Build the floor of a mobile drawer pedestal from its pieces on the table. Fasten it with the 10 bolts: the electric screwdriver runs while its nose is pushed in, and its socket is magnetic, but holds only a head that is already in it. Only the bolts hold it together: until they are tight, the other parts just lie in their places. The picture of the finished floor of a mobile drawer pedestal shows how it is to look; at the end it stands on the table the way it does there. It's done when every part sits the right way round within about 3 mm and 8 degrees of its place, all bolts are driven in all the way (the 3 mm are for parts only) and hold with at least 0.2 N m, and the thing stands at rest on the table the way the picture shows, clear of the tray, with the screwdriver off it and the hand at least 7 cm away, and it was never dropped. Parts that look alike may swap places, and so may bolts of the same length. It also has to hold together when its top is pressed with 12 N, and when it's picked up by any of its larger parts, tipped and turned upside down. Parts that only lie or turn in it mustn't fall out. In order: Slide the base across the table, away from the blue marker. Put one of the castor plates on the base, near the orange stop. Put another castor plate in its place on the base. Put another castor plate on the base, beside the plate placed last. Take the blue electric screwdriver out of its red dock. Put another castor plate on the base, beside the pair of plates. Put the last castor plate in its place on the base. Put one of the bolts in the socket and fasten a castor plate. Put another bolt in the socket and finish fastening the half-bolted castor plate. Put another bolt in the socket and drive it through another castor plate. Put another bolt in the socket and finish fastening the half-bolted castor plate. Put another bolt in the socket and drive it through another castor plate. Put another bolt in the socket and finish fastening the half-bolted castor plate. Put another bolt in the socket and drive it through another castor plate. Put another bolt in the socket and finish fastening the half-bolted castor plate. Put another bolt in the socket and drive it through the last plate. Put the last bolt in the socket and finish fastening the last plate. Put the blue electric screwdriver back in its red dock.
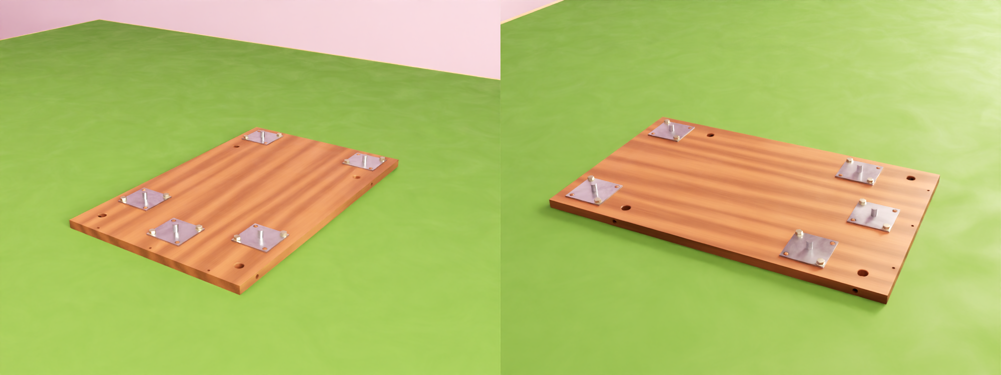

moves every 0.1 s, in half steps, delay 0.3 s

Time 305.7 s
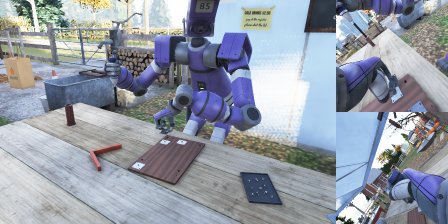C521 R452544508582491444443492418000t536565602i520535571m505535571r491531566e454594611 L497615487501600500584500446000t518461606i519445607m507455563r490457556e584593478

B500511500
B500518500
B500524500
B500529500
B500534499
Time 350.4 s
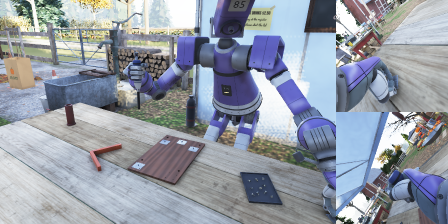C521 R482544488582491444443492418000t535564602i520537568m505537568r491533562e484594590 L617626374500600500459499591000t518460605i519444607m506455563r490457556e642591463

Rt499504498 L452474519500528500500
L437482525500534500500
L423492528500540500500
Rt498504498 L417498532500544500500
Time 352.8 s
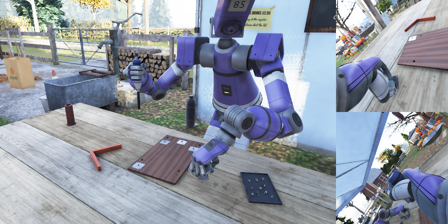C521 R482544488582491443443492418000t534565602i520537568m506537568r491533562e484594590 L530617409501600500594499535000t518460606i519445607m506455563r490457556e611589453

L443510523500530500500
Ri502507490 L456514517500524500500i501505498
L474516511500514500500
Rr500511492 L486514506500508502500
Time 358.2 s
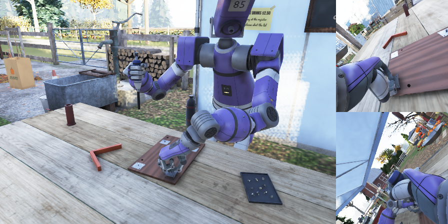C521 R482544488582491443443492418000t534565601i520537568m505537568r491533563e484594590 L504621419500600500599500487000t519460606i519445608m506455563r490457556e589583452

Rm500506490 L500508502492494508500
L502510500488490512500
Rt498505496 L502512500490492510500
L502510500494494506500
L498506500
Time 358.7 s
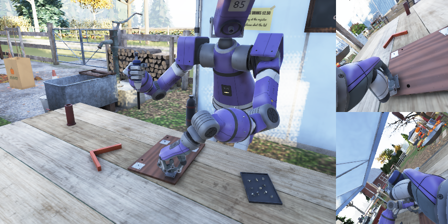C521 R482544488582491444443492418000t535565603i520538568m505537568r491533562e484594590 L504622419498600497599502489000t519460606i519445608m506455563r490457556e591585453

L500506500
L500506500
L500508500
hold
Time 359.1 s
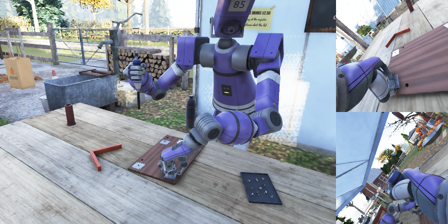C521 R482544488582491444443492418000t534565602i520537568m505537568r491533562e484594590 L504623419493599491600506494000t519460606i519445608m506455563r490457556e594588455

hold
Ri502507489
hold
Rm501507490
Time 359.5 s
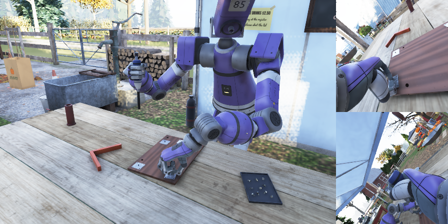C521 R482544488582491444443492418000t534565602i520537568m505537568r491533562e484594590 L503624419493599491600507494000t519460606i519445608m506455563r490457556e594588455

Rt499502499 Lt500494497
Rt500501500
Rt500501500r499511492
Rt500501499
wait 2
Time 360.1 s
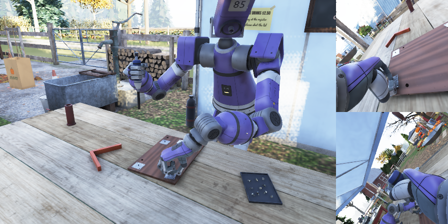C521 R482544488582491444443492418000t535564603i520537568m506537568r491533562e484594590 L503624419493599491600507494000t519460606i519445608m506455563r490457556e594588455

Rm500507490
Rt499502499
hold
Rt498502499
Rt499502499
hold
Rt499501499
Ri501507490
hold
Rm500507490
Rt499502499
hold
L502504500
Rt499503499 L502502500500504500500
L500502500498510504500
L500504498496516506500
L502504498496520508500
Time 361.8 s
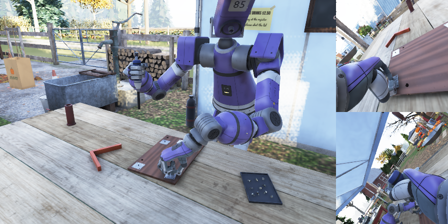C521 R482544488582491443443492418000t535564602i520537568m505537568r491533563e484594590 L503624419493599491600507493000t519460606i519445608m506455563r490457556e594588455

Rt498503498 L502506500496520508500
Rt498504498 L500506500498514506500
L500508500
Rt499503498 L500510500500502500500t501495497
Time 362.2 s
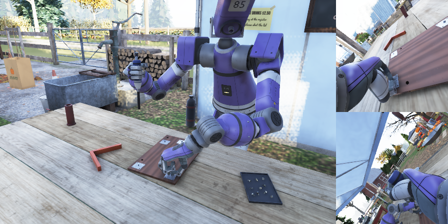C521 R482544488582491443443492418000t535564603i520537568m505537568r491533563e484594590 L503624419487599490598511482000t519460606i519445608m506455563r490457556e595588454

Rt500501499
L500512500
L502514502
hold
Rt499502499
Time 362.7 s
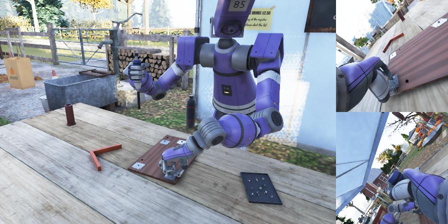C521 R482544488582491443443492418000t535564603i520537568m505537568r491533563e484594590 L503624419484598490596513477000t519460605i519445607m506455563r490457556e595588454

Rr499510491
Rt499503498 L500510500
Ri501507489
hold
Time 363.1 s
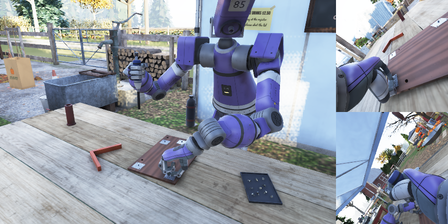C521 R482544488582491443443492418000t535564603i520537568m505537568r491533563e484594590 L503624419484598490596513477000t518460605i519444607m506455563r490457556e595588454

hold
Rt498503498
Rt498504498
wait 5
Rt499504497
hold
hold
hold
Rt499505497r499511492
Lt501495498
hold
L500506500
hold
L500502500496502500500
L500502502490502498500
Rm499507491 L500502502482504498500
Rt498504498 L500502502480504498500
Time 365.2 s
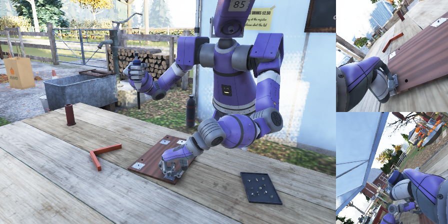C521 R482544488582491444443492418000t535565602i520537568m505537568r491533563e484594590 L503625419485598490596513477000t518460605i519444607m506455563r490457556e595588454

Ri501507490 L500504502484504498500
Rr498510492 L500506502490502498500
Rm500507490 L502508502
Rt499505497 L502510500
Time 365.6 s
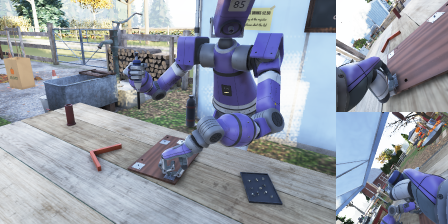C521 R482544488582491444443492418000t535565602i520537568m505537568r491533563e484594590 L503624419485597480596509473000t519460606i519445608m506455563r490457556e596589455

Rm501507490 L502512500
hold
Rt499505496r499510491 L502514502
Ri502507489
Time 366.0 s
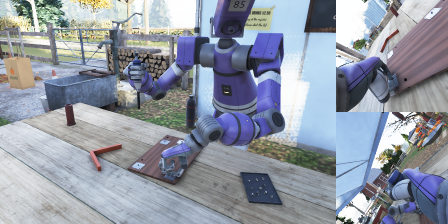C521 R482544488582491444443492418000t534565602i520538568m505537568r490533563e484594590 L503624419485596476596508472000t519460605i519445607m506455563r490457556e597589455

Lt501494498
hold
Rt499503498r500511492
Rt499501500
Rt499500500
hold
Rt500501499
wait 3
Rt499502499r498510491
Ri501507489
hold
Rt498503499
hold
hold
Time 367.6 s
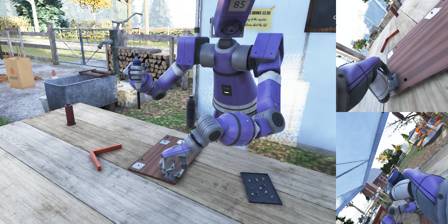C521 R482544488582491444443492418000t535564603i520537568m506537568r490533562e484594590 L503624419485596476596508472000t519460605i519445607m506455563r490457556e597589455

hold
Rt499504498 L502512500
hold
Rt498504497 L502510502498500498500
L502508502498502498500
Rr499511492 L502508502494506498500
Rt499504497m500506490 L502508502492508496500
L502510502492508496500
L502512500494506496500
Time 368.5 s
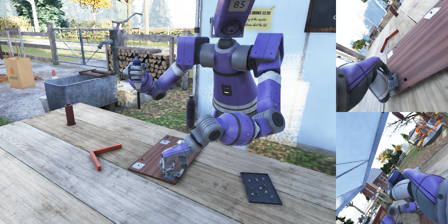C521 R482544488582491443443492418000t534565602i520537568m506537568r490533562e484594590 L503624419485596475596507471000t519460606i519445607m506455563r490457556e597589455

L502514500
L502516502
Rt499504497r500510491 L502518502
hold
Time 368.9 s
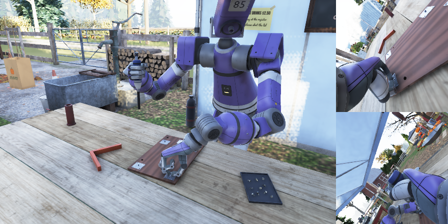C521 R482544488582491444443492418000t534565602i520537568m505537568r491533563e484594590 L503624418485595471594504467000t519460606i519445607m506455563r490457556e597589454

L502520502
hold
Rt498504498
hold
Rr499511492
hold
Rt499505498
hold
hold
Rt499502499r498510492
Rt500501499
hold
Rm500507490
Rt499502498
hold
Rt499503497
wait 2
Rt498503498
Rr499511491 Lt500497499i500503499
Lt500499500i500501500
Lt500501500i500499500
Lt500502500i500498500
Rt499504499r500511492 Lt500503501i500497501
Lt501504501i500496501
